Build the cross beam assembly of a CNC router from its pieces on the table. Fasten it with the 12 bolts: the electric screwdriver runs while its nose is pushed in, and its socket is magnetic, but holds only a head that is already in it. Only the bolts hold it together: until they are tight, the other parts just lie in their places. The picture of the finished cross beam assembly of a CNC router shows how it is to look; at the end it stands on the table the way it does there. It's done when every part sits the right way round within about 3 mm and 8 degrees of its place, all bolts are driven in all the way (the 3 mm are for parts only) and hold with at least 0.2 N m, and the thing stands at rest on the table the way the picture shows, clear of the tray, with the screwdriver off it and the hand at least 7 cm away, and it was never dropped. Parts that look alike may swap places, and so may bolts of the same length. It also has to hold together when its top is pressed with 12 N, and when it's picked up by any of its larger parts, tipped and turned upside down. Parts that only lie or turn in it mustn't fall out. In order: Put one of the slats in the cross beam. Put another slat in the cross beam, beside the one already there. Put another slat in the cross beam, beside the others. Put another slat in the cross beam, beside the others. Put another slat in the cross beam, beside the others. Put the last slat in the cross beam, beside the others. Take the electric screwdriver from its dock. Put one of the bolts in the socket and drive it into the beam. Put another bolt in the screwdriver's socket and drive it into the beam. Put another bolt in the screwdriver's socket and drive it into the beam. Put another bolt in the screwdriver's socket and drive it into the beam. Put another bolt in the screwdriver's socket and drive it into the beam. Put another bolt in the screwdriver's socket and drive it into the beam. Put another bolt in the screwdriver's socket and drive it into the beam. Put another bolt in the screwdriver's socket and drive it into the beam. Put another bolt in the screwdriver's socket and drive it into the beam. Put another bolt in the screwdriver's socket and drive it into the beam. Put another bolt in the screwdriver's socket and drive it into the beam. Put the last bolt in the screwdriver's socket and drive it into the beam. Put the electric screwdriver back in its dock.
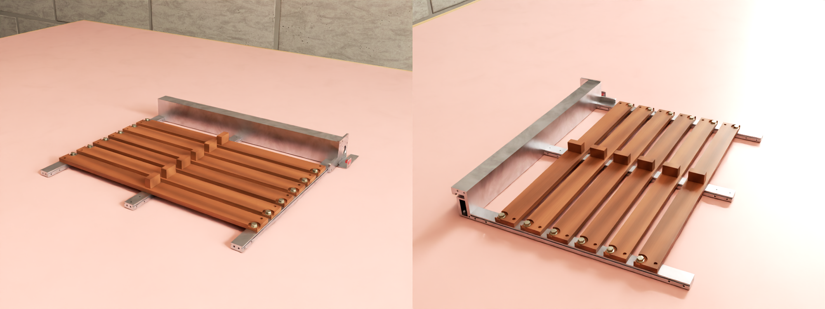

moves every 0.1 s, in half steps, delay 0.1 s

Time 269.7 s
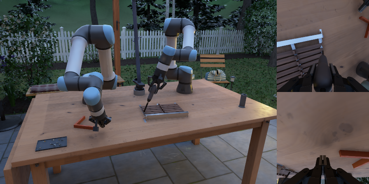C519 R454645518505581558400500508001 L526613579466594499406466500034

R591500566539512495500
R584502562537512494500
R571502550531510492500
R552502536523508494500
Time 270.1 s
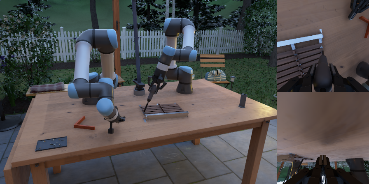C519 R473645531511562577401500515001 L526613579466594499406466500034

R535502523516506496500
R519500512
R507500504504502499500
R502500501
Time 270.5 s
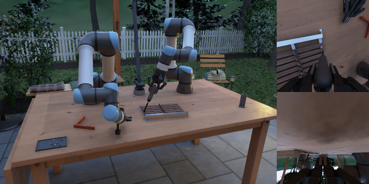C519 R482645537516552584402500518001 L526613579466594499406466500034

hold
hold
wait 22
L500494500
L501490498
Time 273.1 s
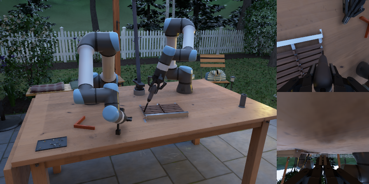C519 R482645537516552584402500519001 L526613579466594499406466500034

L497484495
L489476488501498498500
L475468478500496494500
L460468466501494490500
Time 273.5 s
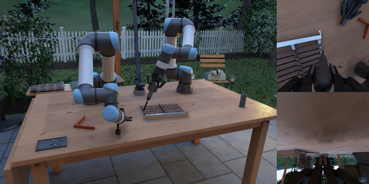C519 R482645537516552584402500519001 L524609577467594499406467499034

L444472455501490488500
L434474448500488485500
L429476442501488484500
L425476437501488484500
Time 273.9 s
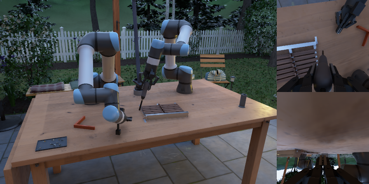C519 R482645537516552584402500519001 L512603567478597498403477492034

L426478433501488484500
L426480433501488484500
L426482433502488484500
L433486437502490486500
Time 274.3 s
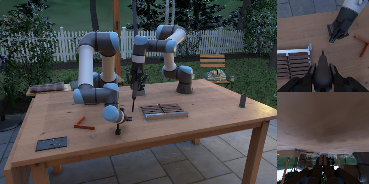C519 R482645537516552584402500519001 L495599552491600498402491482034

L443492446501490488500
L457504461501492490500
L472510473500496494500
L485512485
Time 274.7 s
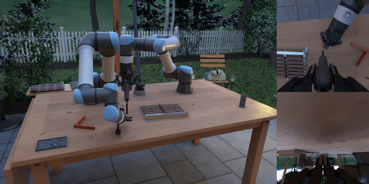C519 R482645537516552584402500519001 L484598542501600499403500476034

L494508492
L497504497500500500500
R501498498 L498500499
hold
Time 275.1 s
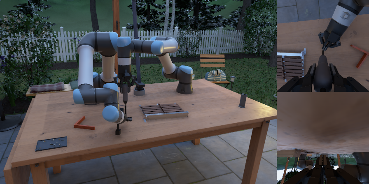C519 R482645537516552584402500519001 L483600540501600499403501476034

hold
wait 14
L500500500
L501502498
L501502498
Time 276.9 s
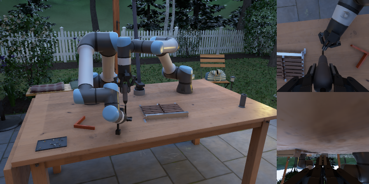C519 R482645537516552584402500519001 L483600540501600499403501476034

L499502498
hold
L500502500
hold
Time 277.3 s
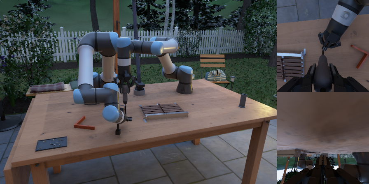C519 R482645537516552584402500519001 L483601540501600499403501476034

hold
L500500500
hold
L500498500
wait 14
L498500499
L494500500
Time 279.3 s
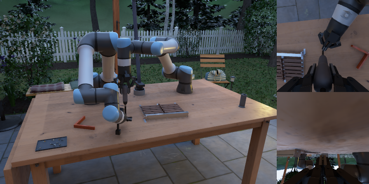C519 R482645537516552584402500519001 L483602540501600499403501476034

L494500500
L499500498
L503502497
L504502499
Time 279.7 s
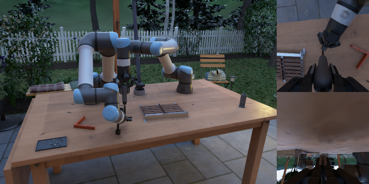C519 R482645537516552584402500519001 L482602540501600499403501476034

R500498500 L503502503
L501500504
hold
L498498501501500498500
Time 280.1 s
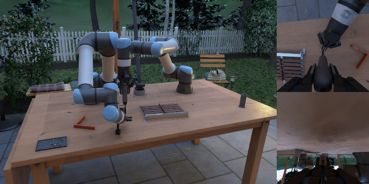C519 R482645537516552584402500519001 L482602540501600499403500476034

L498498499
L499496498
L501496498500490500500
L502498499500470500500
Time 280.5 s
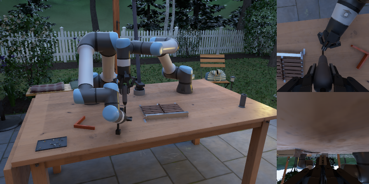C519 R482645537516552584402500519001 L482602540502600499403501476034

L502498501500478500500
L500498500501512498500
L500498500501538498500
L500498500500546500500
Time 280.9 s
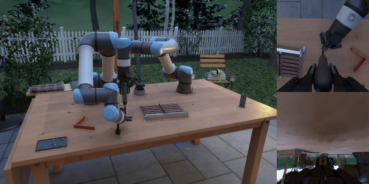C519 R482645537516552584402500519001 L482602540501600499405501468034

L500498500500528500500
L500498500501496498500
L500498500501478498500
L502498501498474499500
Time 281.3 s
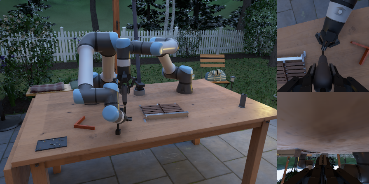C519 R482645537516552584402500519001 L482602540501600500401501485034

L502498501498482499500
L500498500500498500500
hold
hold
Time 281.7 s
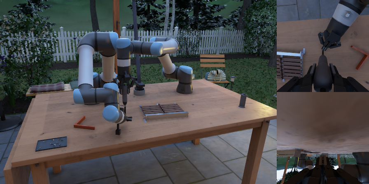C519 R482645537516552584402500519001 L482602540501600499403501474034

hold
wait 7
L500498500500502500500
hold
hold
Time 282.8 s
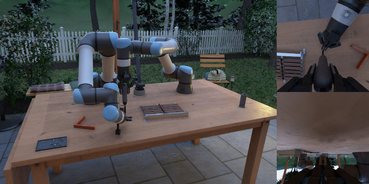C519 R482645537516552584402500519001 L482602540501600499403501476034

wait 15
R500500500500500500514
R500502500500500500505
hold
R500500500
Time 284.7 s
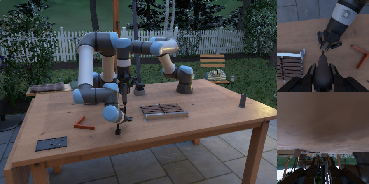C519 R482645537516552584402500519014 L482602540501600499403501476034

hold
hold
hold
hold
hold
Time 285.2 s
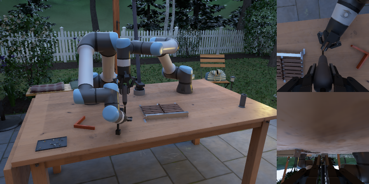C519 R482645537516552584402500519011 L482602540501600499403501476034

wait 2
L501494502
L501488502
R497500495 L505480505
R495500490 L509478513500502500500
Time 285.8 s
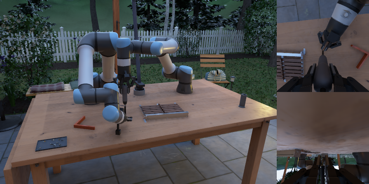C519 R482645537516552584402500519011 L482601540501600499403501476034

R489500480498508501500 L517478528500504500500
R481500472493516502500 L529484544500506500500
R464498467486532504500 L539492559500510500500
R446496464479550507500 L546502573500512500500
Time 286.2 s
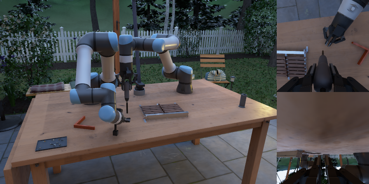C519 R479645533521554582403500525011 L486597546501600499402501478034

R429496463473566513500 L550508581501512498500
R416496466469578520500 L552508581501512498500
R411494468469584527500 L550508581500514500500
R411494468473586530500 L549506583500514500500
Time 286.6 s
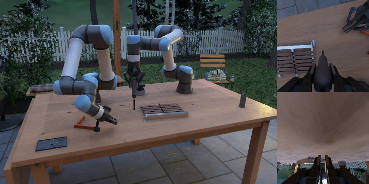C519 R465644525547569555424499565011 L497599563501600499401501487034

R411494468477588535500 L546510580501512498500
R415496471485588539497 L542514570501510498500
R417496472490588541505 L534520556502508499500
R421498471497588541500 L521520537502506499500
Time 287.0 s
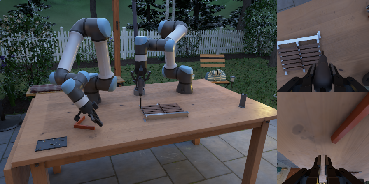C519 R446643518549587512479499598005 L507602579501600498400501497034

R423498470503588540500 L510520522
R423496470509588540500 L505514510
R424496468516588538500 L501508502
R426496462523588536500
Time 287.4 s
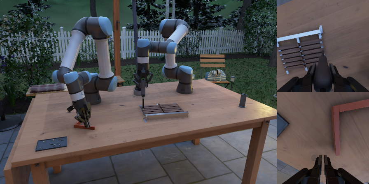C519 R429643512522597491543498590006 L510606585501600499400501499034

R427496458529586531500 L500500500
R425496458532586526500
R429498459534584518500
R433502458535582514500
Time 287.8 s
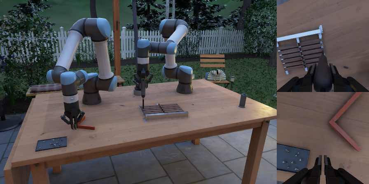C519 R413642503499600506589498545006 L510607585501600499400501499034

R442506463531570509500
R452512472526554503500
R466512480516536501500
R481512488511522499500
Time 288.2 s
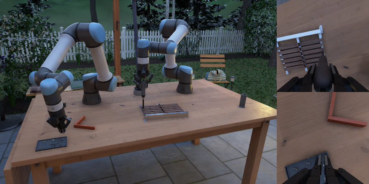C519 R400643496502596529600499494006 L510607585501600499400501499034

R493506494
hold
R500500500500500500500
hold
